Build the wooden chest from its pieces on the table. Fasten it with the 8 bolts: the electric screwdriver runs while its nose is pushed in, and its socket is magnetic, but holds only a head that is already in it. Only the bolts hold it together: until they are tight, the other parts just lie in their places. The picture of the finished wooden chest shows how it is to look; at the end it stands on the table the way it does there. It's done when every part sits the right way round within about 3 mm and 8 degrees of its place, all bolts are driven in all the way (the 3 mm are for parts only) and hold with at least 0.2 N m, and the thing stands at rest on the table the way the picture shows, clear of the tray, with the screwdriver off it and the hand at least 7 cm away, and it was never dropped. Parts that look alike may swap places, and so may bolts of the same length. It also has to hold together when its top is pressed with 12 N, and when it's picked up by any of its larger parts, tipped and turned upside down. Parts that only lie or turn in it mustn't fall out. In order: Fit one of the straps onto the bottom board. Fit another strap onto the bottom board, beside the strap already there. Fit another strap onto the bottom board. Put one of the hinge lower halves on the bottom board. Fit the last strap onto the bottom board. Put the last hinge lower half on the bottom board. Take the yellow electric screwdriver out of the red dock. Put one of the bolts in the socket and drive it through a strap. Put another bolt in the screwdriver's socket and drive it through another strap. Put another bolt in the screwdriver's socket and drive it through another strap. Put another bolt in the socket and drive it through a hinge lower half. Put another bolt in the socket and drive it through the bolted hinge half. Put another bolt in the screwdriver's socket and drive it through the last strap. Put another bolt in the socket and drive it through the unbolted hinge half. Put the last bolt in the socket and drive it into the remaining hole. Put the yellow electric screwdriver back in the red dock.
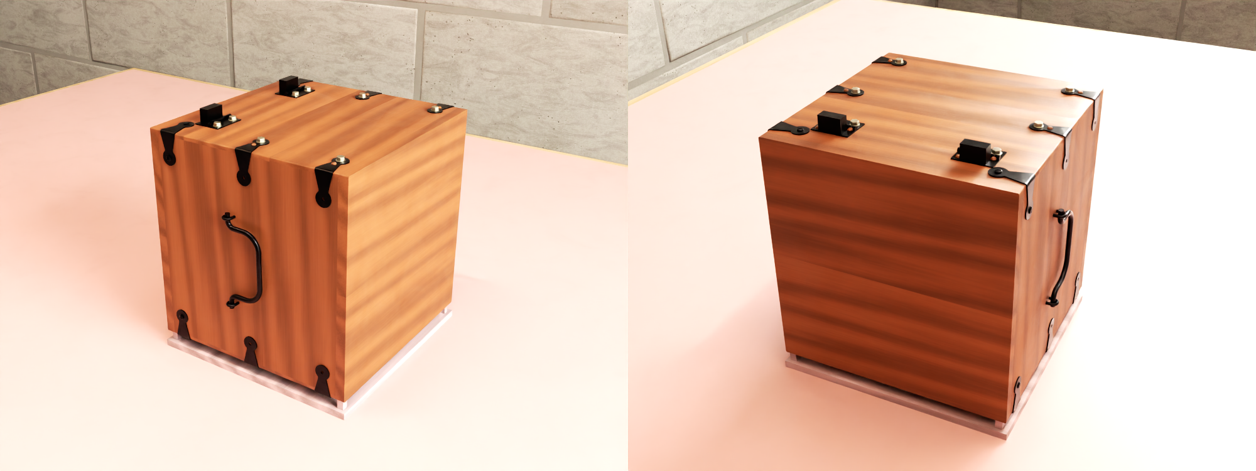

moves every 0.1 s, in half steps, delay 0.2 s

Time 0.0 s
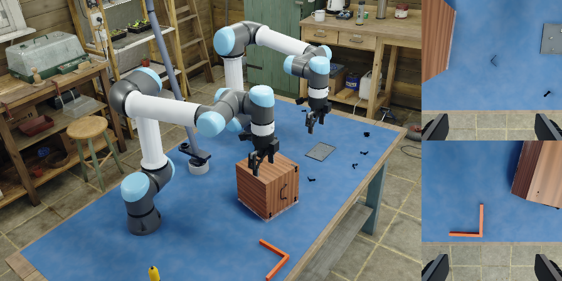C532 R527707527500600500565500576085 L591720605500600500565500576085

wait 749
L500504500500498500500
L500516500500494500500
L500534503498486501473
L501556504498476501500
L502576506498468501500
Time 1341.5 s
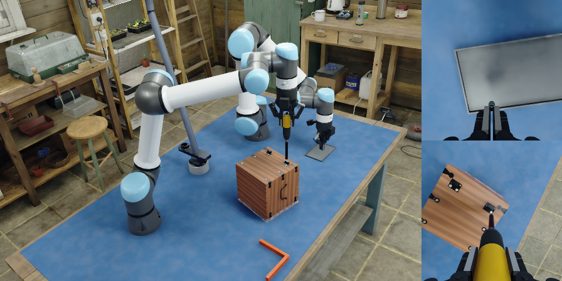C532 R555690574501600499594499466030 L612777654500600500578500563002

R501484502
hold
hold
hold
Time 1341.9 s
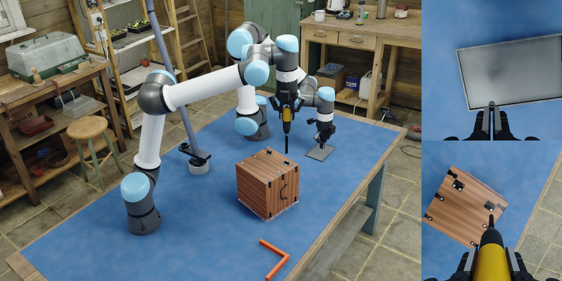C532 R555685574501600500594499466030 L612776654500600500578500563002

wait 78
R498498501 L496498498
R494496509 L491492492499498506500
R486492521 L484486482499496511500
R474488538 L470478468499494521500
R466484548501500502500 L455468454498492530500
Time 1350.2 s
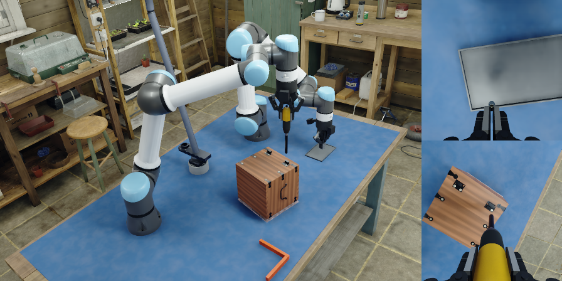C532 R554685575501600500594499466030 L611776653498600500577501563002

R464482555 L445456444498488537500
R468484547 L440450438500486543500
R477488535 L437448435502484546500
R487494520 L436448433505482546500
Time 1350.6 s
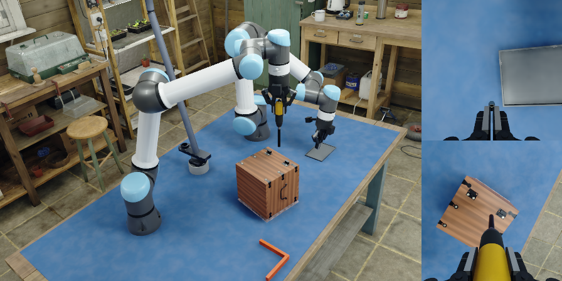C532 R548682585500600500594500466030 L602769644480598498571516568002

L436448433508482544500
L437450435511482544500
L436450433515482546500
R500498500 L438448432518482547500
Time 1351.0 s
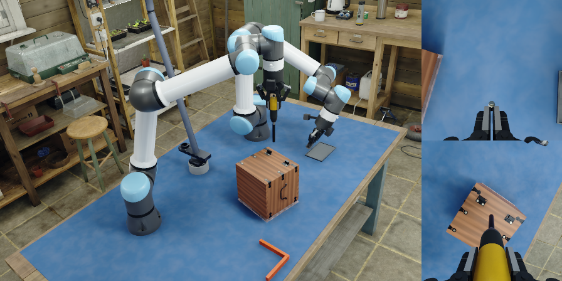C532 R544680590500600500594500466030 L589758630451587498555532577002

L438448432521480544500
L439450433524480542500
L439450433527482542500
L439450431530482540500
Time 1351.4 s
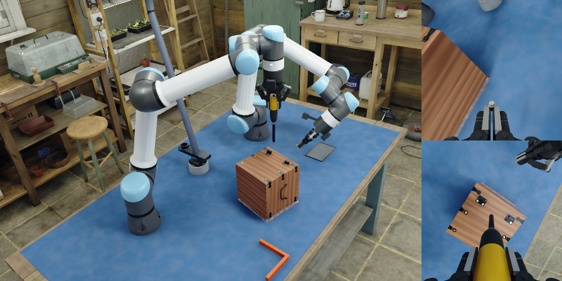C532 R544680590500600500594500466030 L575746615427569500533534588002

L442450431532480538500
L443450435534482537500
L443454443533484533500
L448464455525488526500
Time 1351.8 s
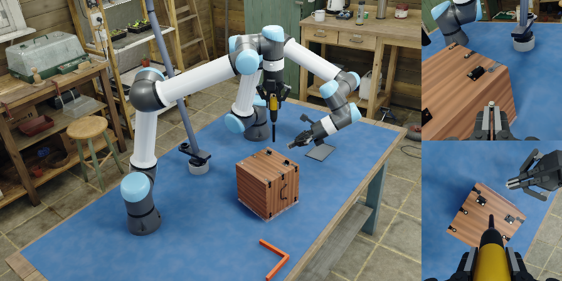C532 R544680590500600500594500466030 L562735601412547502513519597002

L457476470516492518500
L465484481511496511500
L478490491
L486496498
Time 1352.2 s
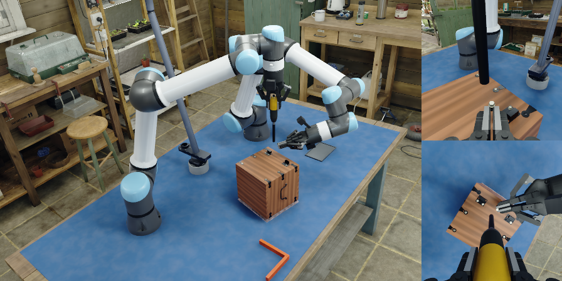C532 R544680590500600500594500466030 L551727591405530502502502600002

L494498499
hold
hold
hold
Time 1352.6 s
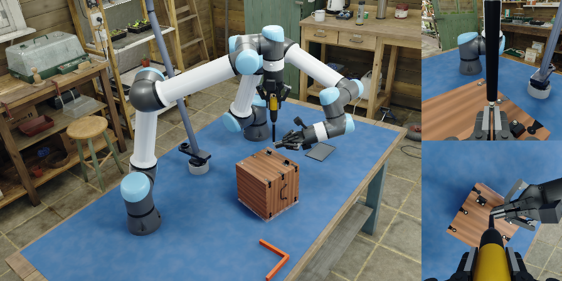C532 R544680590500600500594500466030 L547726590404527502502499600002

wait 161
R500500500500496500500
R502502499500492500500
R502504499500488500500
R502504499500488500500
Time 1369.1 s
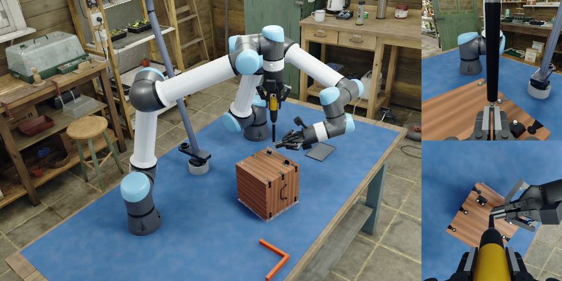C532 R544680590500600500595500468030 L547726590404527502502499600002

R500504500500488500500
R500502500500488500500
R500502500500488500500
R500502500500492500500
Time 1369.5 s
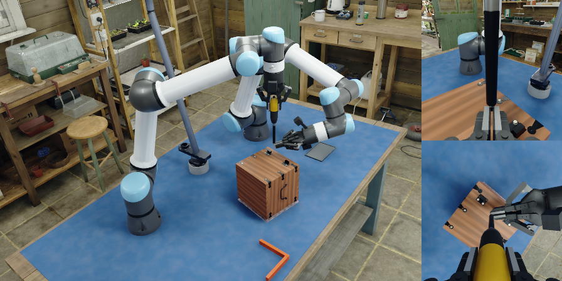C532 R544682590500600500597500477030 L547726590404527502502499600002

R500504500500492500500
R500502500500490500500
R500502500500488500500
R500500500500488500500
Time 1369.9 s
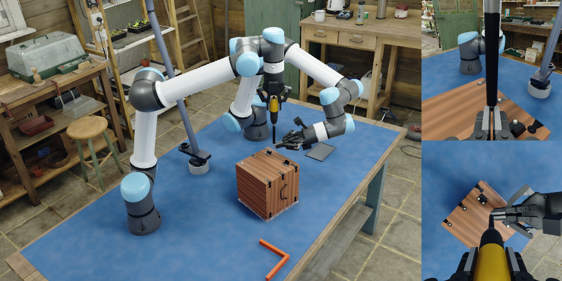C532 R544682590500600500599500484030 L547726590404528502502499600002

R500502500500486500500
R500502500500486500500
R500498500500488500500
R500500500500488500500
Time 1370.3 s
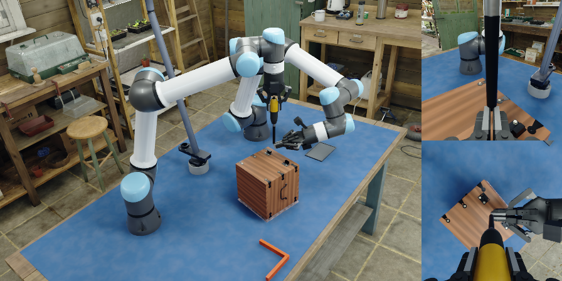C532 R544682590500600500600500494030 L547726590404528502502499600002

R500500500500490500500
hold
hold
hold
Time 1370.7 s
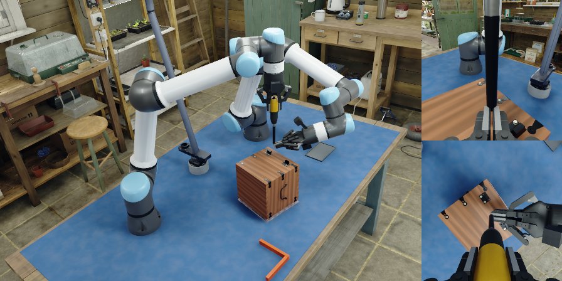C532 R544682590500600500600500501030 L547726590404527502502499600002

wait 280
L500500500500500500514
L500500500500500500503
hold
hold
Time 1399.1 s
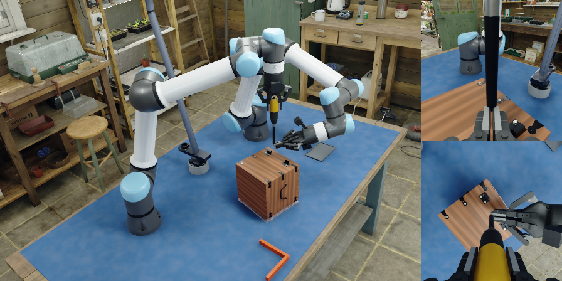C532 R544682590500600500600500501030 L547726590404528502502499600013

hold
hold
L501500502
L506502501
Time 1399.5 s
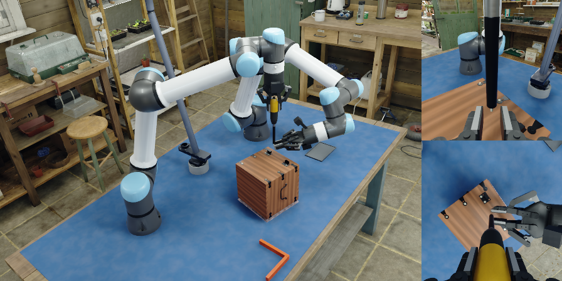C532 R544682590500600500600500501030 L547726590404527502502499600008

R500496500 L513502500500500500540
R500494500 L528498504500500500540
R502494499 L544492512500500500540
R504500492 L561484521500500500516
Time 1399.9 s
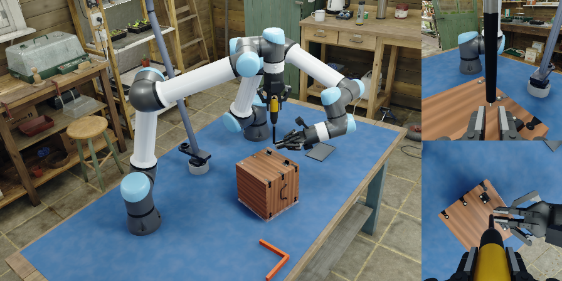C532 R544682590500600500600500501030 L549726590404527502502499600028

R509508483 L574476531
R518522471 L582470541
R524536462499500498500 L585466546501500502500
R525546461 L588464546
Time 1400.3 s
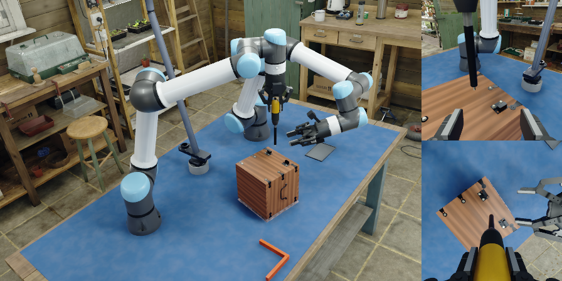C532 R546683587500600500600500501030 L564722595404528501501500600060

R523546465 L588464546
R515542476 L580466542
R507532487 L567470535
R502520496 L545480526
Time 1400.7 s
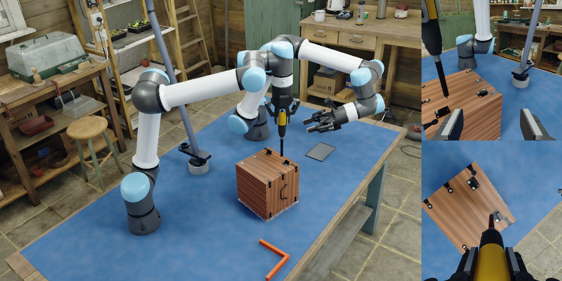C532 R551693579500600500600500501030 L583714606404528501500500600060

R500510500 L525490516
L510496507
R500500500 L503500500
hold
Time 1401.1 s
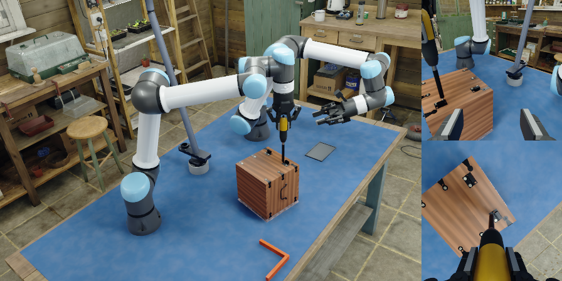C532 R552697578500600500600500501030 L591710610404527501501499600060

hold
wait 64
R498500501
R500502503
R501502502
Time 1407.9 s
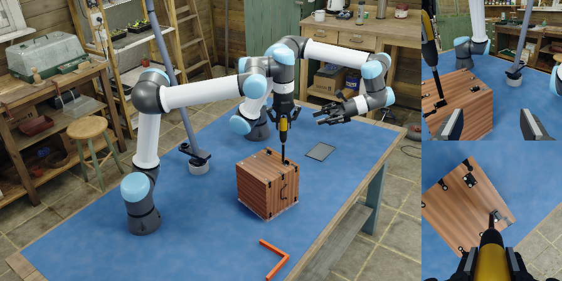C532 R552697578500600500600500501030 L592710610404527501501499600060

R500502500
hold
R500500500
R500502500
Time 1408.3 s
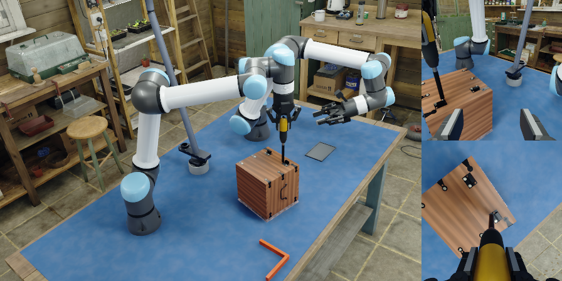C532 R552698578500600500600500501030 L591710610404527501501499600060

hold
R500500500
R500500500
R500502500
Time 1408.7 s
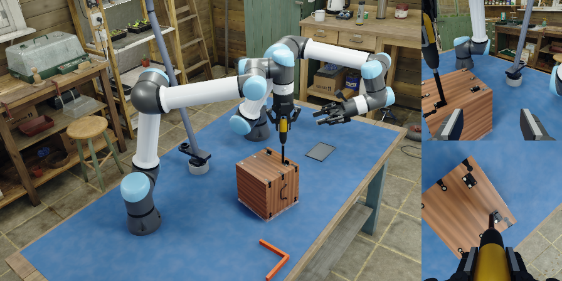C532 R552699578500600500600500501030 L592710610404527501501499600060

hold
hold
hold
hold
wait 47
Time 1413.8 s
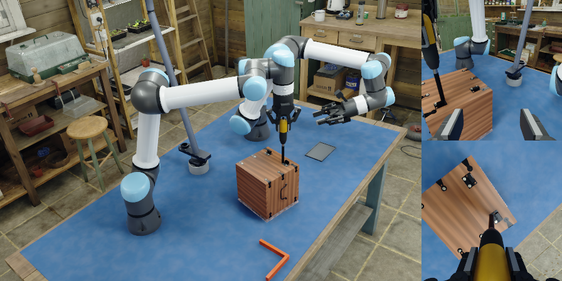C532 R552699578500600500600500501030 L592710610404527501501499600060

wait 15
R500500500
R500504500
R500510500
R500514500
hold
hold
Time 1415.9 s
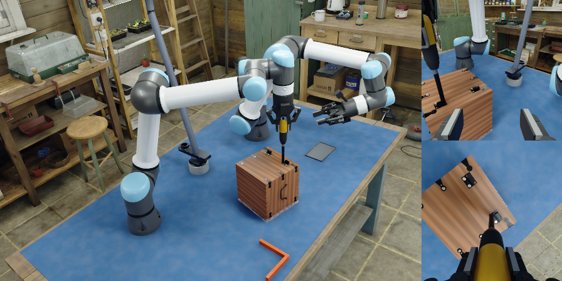C532 R552700578501600500600499501030 L591710610404527501501499600060

R500510500
R500512500
hold
R500510500
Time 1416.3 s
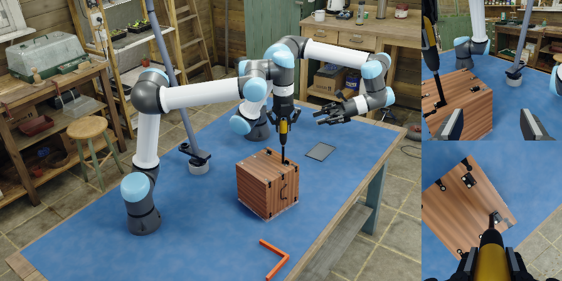C532 R552700578500600500600500501030 L591710610404527501501499600060

R500512500
hold
hold
hold
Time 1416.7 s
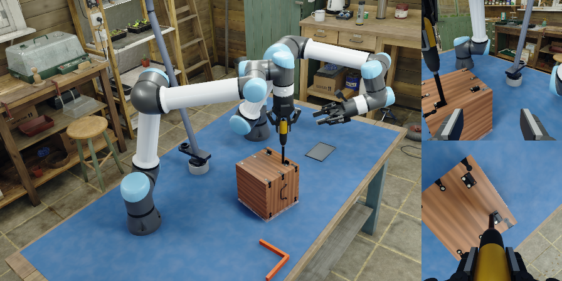C532 R552701578501600500600499501030 L591710610404527501501499600060

R500512500
hold
hold
hold
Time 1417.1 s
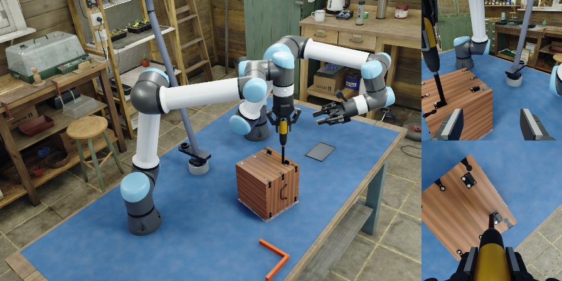C532 R552701578501600500600499501030 L591710610404527501501499600060

R500512500
hold
hold
hold
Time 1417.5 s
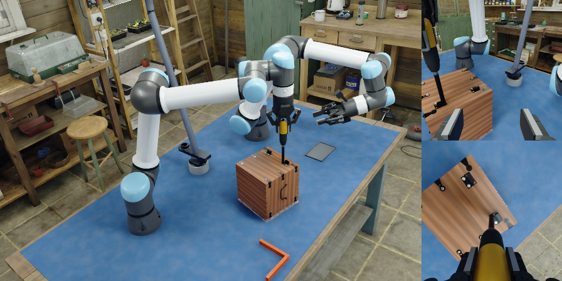C532 R552701578501600500600499501030 L591710610404527501501499600060

R500512500
hold
hold
hold
